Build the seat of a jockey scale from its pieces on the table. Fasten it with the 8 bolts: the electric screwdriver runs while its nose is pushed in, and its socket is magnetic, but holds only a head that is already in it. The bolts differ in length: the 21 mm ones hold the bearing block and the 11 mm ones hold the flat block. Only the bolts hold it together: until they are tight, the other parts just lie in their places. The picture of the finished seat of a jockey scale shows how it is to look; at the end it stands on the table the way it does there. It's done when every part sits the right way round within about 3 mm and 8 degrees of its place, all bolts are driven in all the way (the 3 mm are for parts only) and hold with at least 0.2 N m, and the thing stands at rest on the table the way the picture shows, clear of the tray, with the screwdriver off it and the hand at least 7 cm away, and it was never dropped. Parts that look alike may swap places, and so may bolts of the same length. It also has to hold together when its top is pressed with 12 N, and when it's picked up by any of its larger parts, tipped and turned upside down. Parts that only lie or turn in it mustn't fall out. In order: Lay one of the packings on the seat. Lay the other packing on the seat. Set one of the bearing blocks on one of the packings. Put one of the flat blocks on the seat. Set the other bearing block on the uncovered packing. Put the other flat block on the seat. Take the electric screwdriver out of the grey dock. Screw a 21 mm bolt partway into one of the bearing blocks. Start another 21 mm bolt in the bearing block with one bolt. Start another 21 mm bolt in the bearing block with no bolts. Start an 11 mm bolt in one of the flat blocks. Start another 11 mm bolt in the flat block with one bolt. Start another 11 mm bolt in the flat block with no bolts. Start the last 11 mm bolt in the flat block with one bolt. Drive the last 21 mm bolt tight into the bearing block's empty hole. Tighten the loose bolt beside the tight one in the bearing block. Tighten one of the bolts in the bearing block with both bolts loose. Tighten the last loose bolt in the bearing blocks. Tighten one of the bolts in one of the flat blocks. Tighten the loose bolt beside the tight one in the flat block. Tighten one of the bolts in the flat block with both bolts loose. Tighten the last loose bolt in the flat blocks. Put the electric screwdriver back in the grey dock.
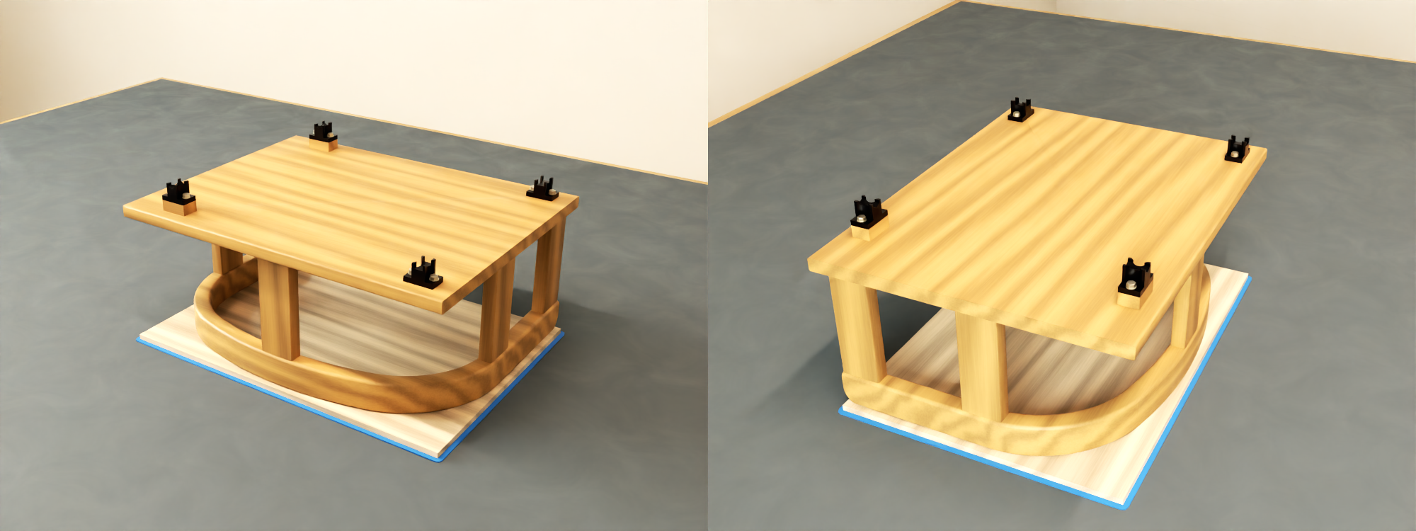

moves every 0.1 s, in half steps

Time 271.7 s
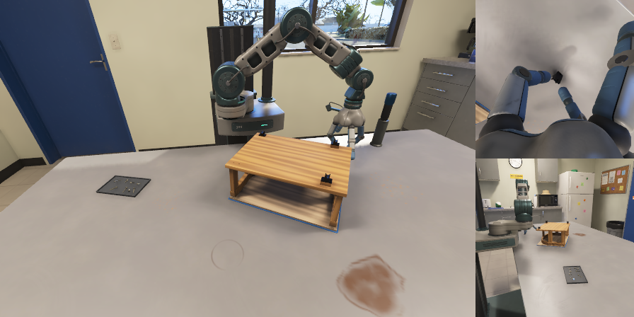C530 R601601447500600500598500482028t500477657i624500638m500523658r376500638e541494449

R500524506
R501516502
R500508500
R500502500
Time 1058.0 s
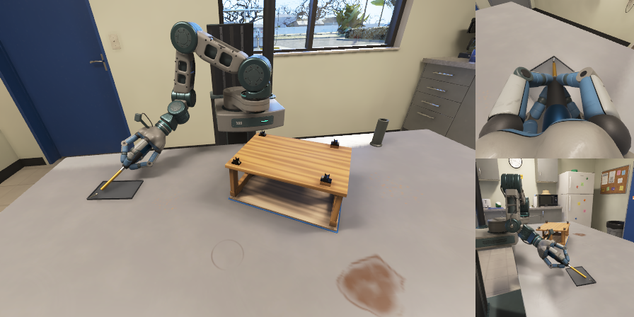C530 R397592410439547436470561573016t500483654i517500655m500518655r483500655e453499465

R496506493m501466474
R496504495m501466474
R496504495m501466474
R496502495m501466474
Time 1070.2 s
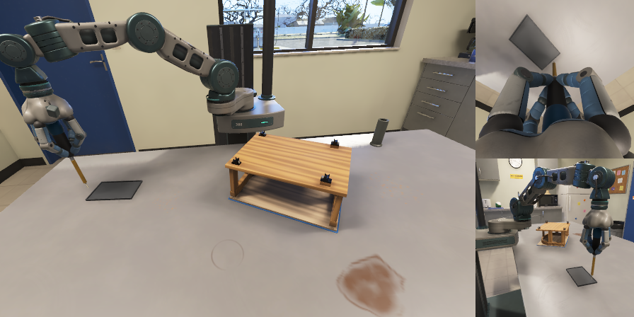C530 R369566389500600500400500495016t500483654i517500655m500518655r483500655e430495425

Rm502466474
Rm502466474
Rm502466474
Rm502466474
Rm502466474
Rm502466474
Rm502466474
Rm502466474
Rm502466474
Rm502466474
Rm502466474
Rm502466474
Rm502466474
Rm502466474
R500490500m502466474
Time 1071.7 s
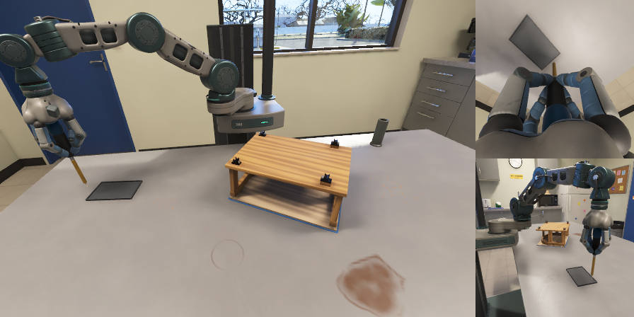C530 R369566389500600500400500495016t500483654i517500655m500518655r483500655e430494425

R500480500m502466474e501480502
R500472500m502466474
R501478502m502466474e502476499
Rm502466474
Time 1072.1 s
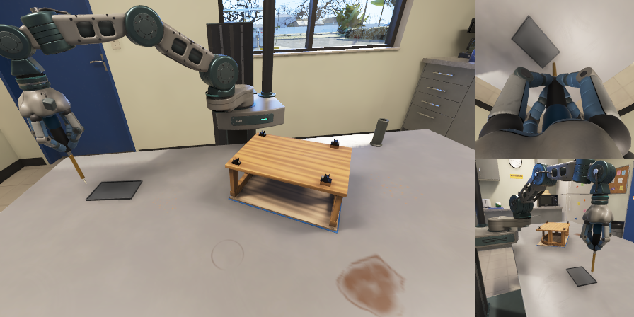C530 R369561389500600500400500495016t500483654i517500655m500518655r483500655e430491426

Rm502466474
Rm502466474
Rm502466474
Rm502466474
Rm502466474
Rm502466474
R504496499m502466474
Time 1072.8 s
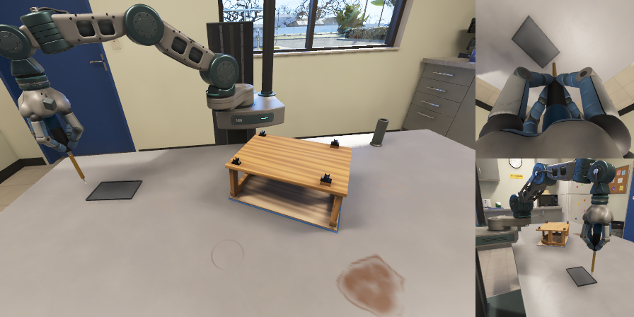C530 R369562389500600500400500495016t500483654i517500655m500518655r483500655e430490425

R512492497498496501500m502466474
R535478491498488501500m502466474
R558462486500482500500m502466474
R576452481500478500500m502466474
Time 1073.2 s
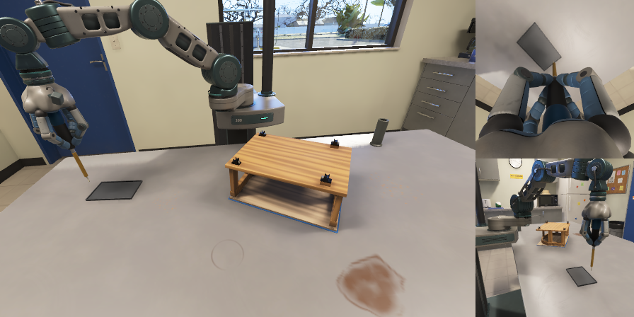C530 R376557387500600500401500487016t500483654i517500655m500518655r483500655e437485425

R584448479500474500500i472501481m502466474
R588448480500472500500i472501481m502466474
R590448480499472498500i472501481m502466474
R588446480499472498500i472501481m502466474
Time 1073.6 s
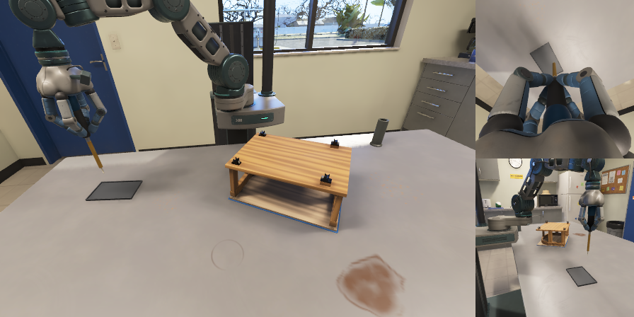C530 R395547382500600499406499467016t500483654i517500655m500518655r483500655e452475426

R584446479500472500500i472501481m502466474
R585446479500472500500i472501481m502466474
R589448478501472498500i472501481m502466474
R591456477499470498500i472501481m502466474
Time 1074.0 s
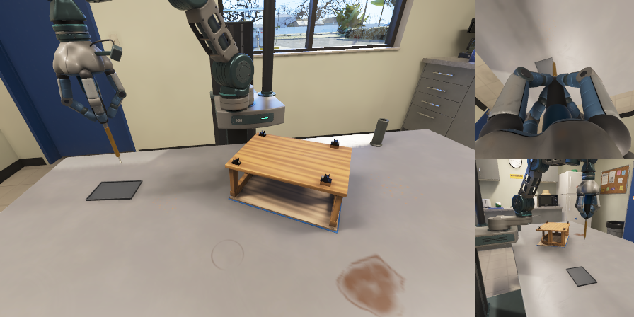C530 R413535377500600498415499448016t500483654i517500655m500518655r483500655e466469428

R593466477500470500500i472501481m502466474r531501478
R598478478500470500500i472501481m502466474r531501478
R603488476499468498500i472501481m502466474r531501478
R601494477499466498500i472501481m502466474r531501478
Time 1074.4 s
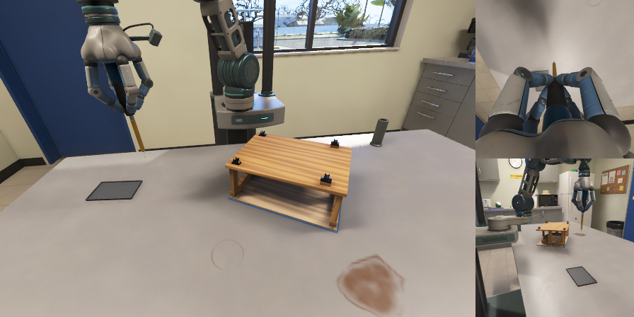C530 R435530372501600498429499429016t500483654i517500655m500518655r483500655e479465430

R601498477500468500500i472501481m502466474r531501478
R601500477500468500500i472501481m502466474r531501478
R603498476500468500500i472501481m502466474r531501478
R603496476498468501500i472501481m502466474r531501478
